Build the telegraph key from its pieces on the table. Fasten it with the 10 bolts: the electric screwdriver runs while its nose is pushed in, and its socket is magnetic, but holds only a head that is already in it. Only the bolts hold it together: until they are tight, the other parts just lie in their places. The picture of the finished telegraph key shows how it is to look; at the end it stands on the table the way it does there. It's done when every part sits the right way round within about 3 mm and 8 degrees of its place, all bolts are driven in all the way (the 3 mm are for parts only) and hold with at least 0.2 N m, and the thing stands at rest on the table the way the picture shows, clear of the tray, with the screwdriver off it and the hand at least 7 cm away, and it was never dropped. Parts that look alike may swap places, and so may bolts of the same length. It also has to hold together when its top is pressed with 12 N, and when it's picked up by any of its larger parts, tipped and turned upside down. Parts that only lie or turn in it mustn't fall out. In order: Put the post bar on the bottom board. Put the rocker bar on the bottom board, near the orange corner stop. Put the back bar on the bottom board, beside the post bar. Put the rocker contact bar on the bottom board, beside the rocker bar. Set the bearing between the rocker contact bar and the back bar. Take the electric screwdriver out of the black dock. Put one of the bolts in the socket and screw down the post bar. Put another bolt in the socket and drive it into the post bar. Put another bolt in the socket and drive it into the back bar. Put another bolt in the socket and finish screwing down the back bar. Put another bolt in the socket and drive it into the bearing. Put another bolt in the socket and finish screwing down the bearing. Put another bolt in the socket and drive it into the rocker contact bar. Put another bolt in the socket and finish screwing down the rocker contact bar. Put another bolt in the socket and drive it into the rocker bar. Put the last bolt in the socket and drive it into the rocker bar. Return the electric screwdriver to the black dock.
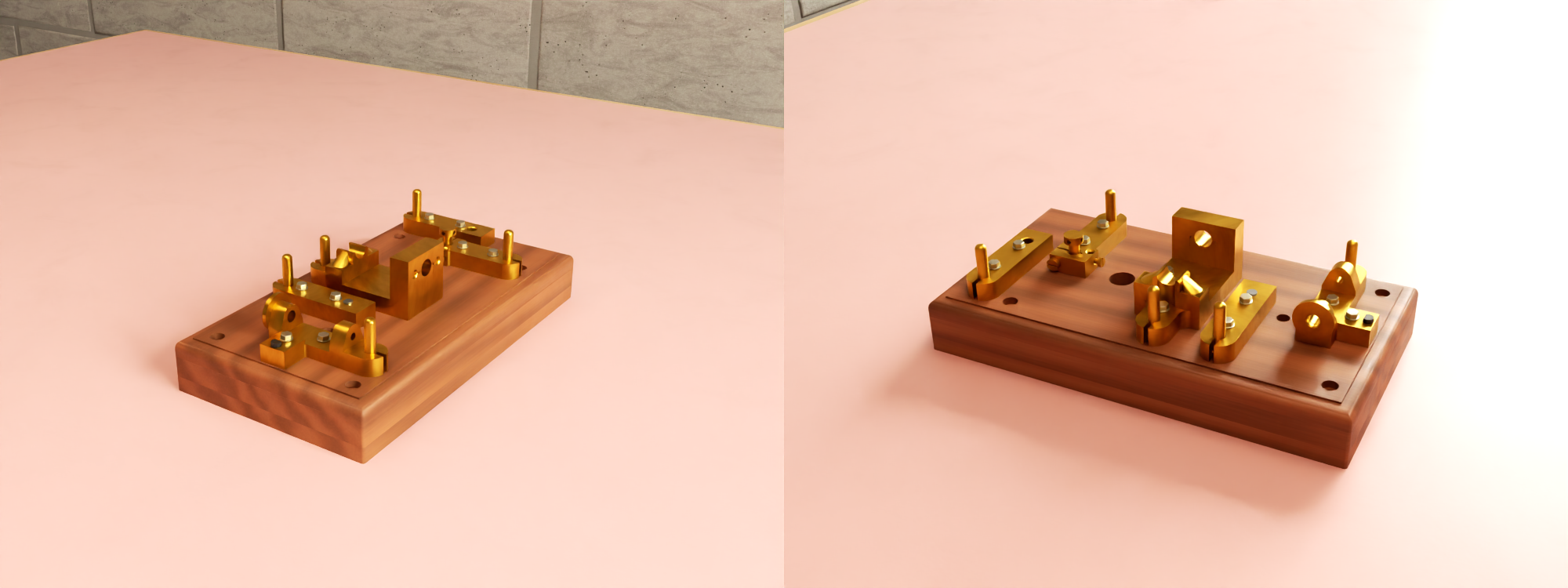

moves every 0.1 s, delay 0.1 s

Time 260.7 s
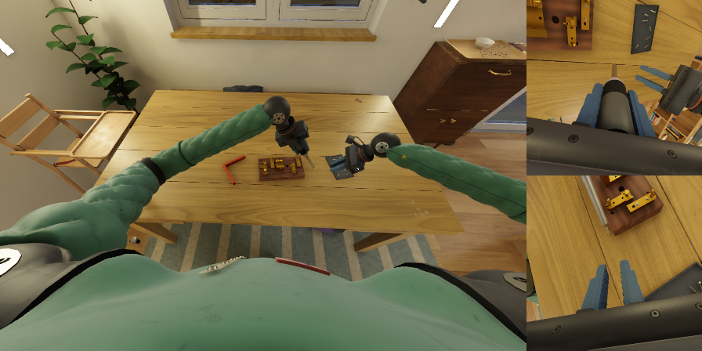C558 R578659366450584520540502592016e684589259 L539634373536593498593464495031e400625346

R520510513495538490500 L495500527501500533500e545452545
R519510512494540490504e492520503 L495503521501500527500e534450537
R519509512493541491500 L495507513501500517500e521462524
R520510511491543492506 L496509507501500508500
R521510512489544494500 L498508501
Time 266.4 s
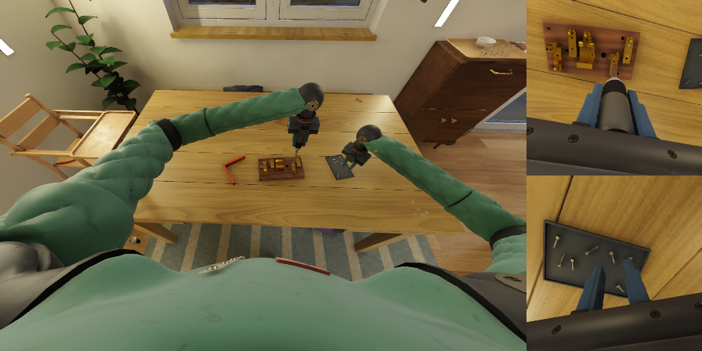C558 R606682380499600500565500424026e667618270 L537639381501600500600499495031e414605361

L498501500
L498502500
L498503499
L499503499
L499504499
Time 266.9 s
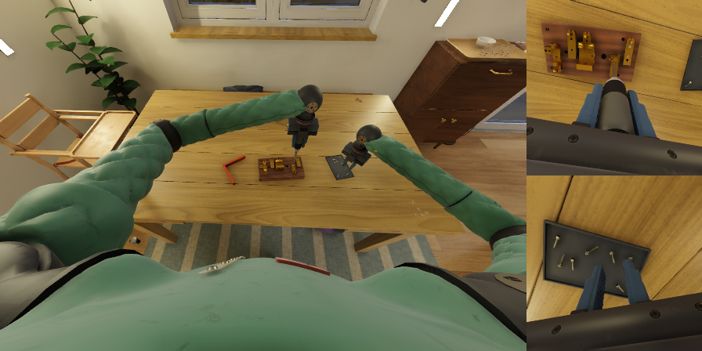C558 R606682380499600500565500424026e667618270 L537642381501600500600499495031e414606360

L499505499
L499505499
L499504499
L499502499
hold
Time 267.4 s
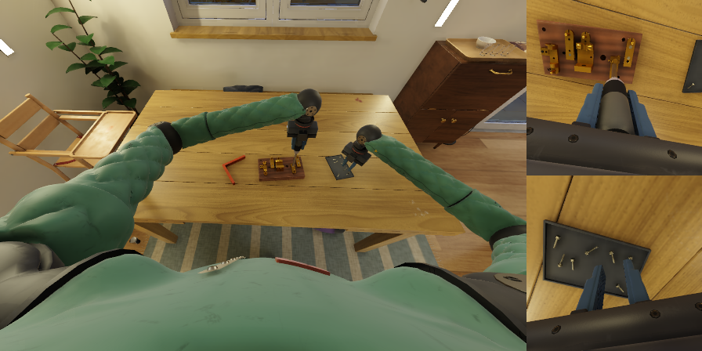C558 R606682380499600500565500424026e667618270 L537645381501600500600499495031e414608360

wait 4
L500499499
L501499498
L501499497
hold
L499499499
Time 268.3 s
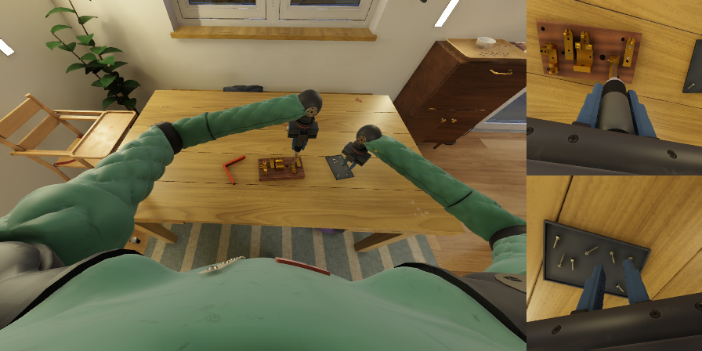C558 R606682380499600500565500424026e667618270 L538645381500600500600500495031e414608360

L499499500
L499499501
L498499501
hold
L497499498
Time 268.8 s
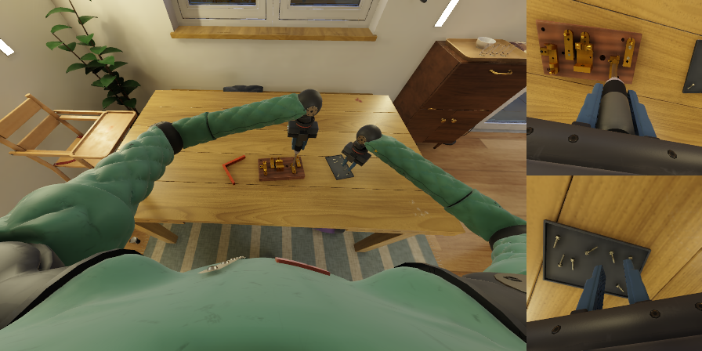C558 R606682380499600500565500424026e667618270 L537645381501600499600499495031e414608360

L498499497
L499499497
hold
L500499499
hold
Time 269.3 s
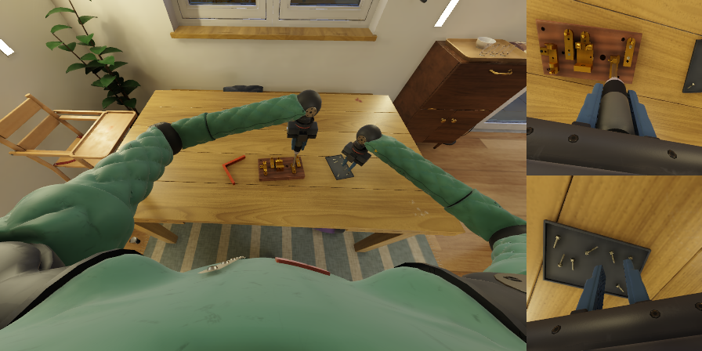C558 R606682380499600500565500424026e667618270 L537645381501600500600499495031e414608360

hold
hold
L499499499
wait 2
L499500499
L499501499
hold
L499502499
hold
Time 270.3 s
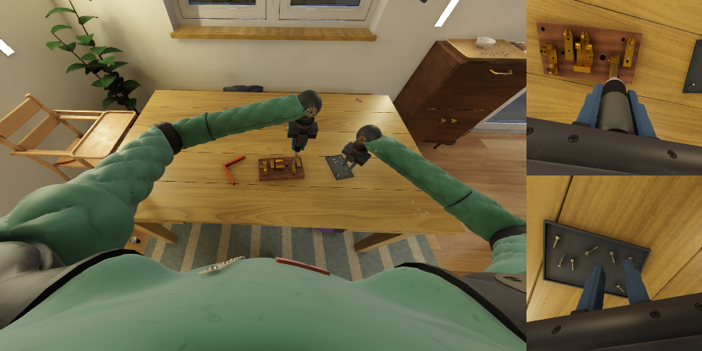C558 R606682380499600500565500424026e667618270 L537645381500600500600500495031e414608360

hold
L499502498
hold
hold
hold
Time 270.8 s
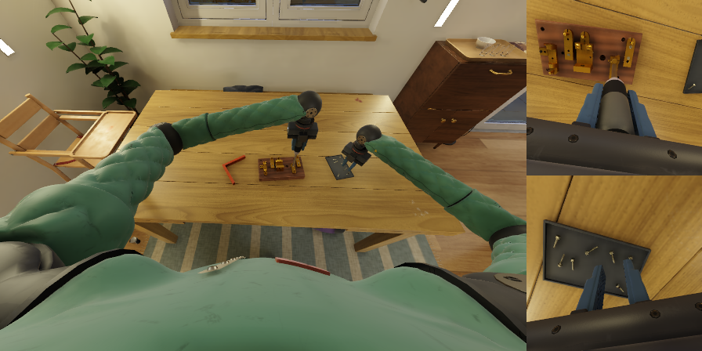C558 R606682380499600500565500424026e667618270 L537646381500600500600500495031e414608360

L498502499
hold
L499502499
hold
hold
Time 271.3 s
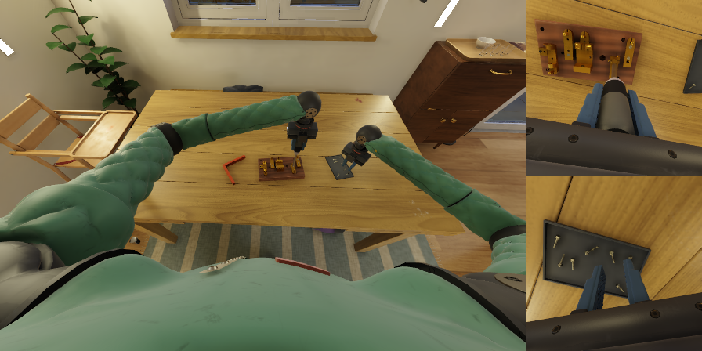C558 R606682380499600500565500424026e667618270 L537646381501600500600499495031e414609360

hold
hold
hold
hold
Le512533484
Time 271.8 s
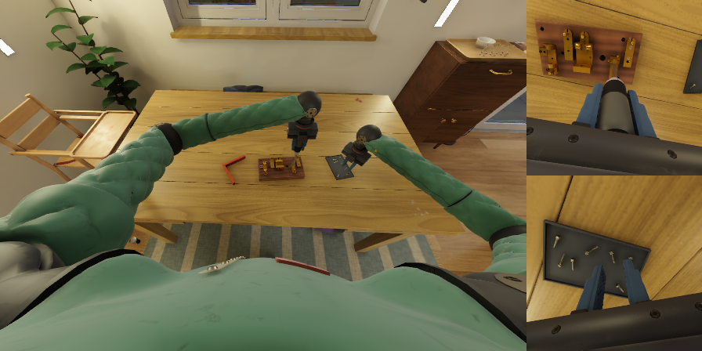C558 R606682380499600500565500424026e667618270 L537646381501600500600499495031e414609359

L499502499
hold
R499498500
hold
hold
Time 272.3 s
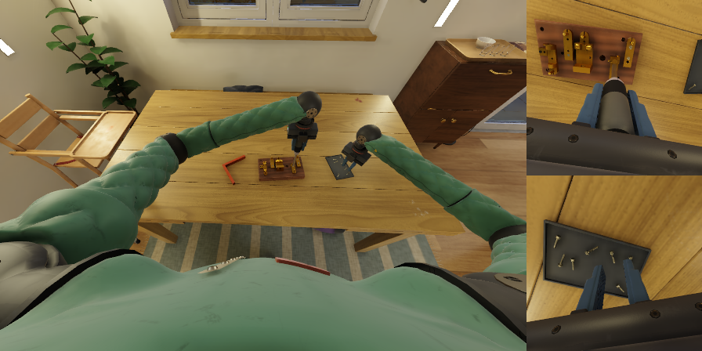C558 R606682380499600500565500424026e667618270 L537646381500600500600500495031e416617356

hold
hold
L498502499
hold
hold
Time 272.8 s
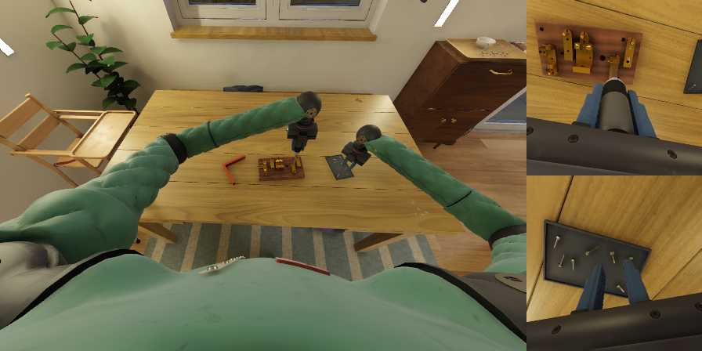C558 R606682380499600500565500424026e667618270 L537646381501600500600499495031e416617355

hold
L499502499
hold
hold
hold
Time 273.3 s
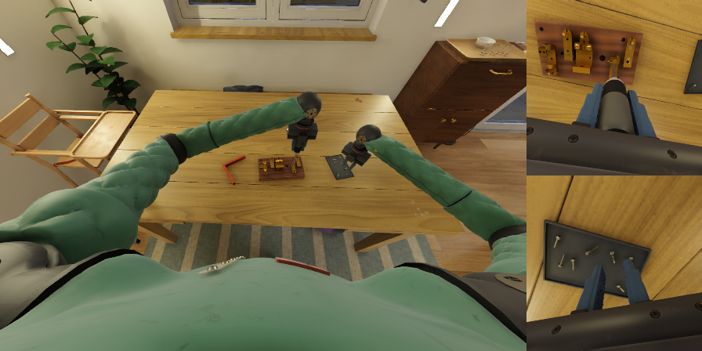C558 R606682380499600500565500424026e667618270 L537646381500600500600500495031e416617355

hold
hold
L499502499
hold
hold
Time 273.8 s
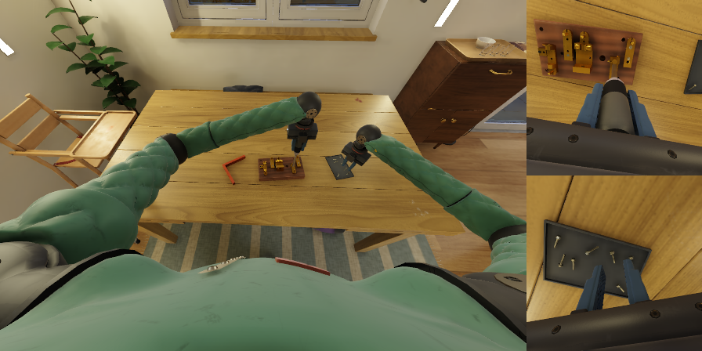C558 R606682380499600500565500424026e667618270 L537647381500600500600500495031e416617355

hold
L498502499
hold
hold
hold
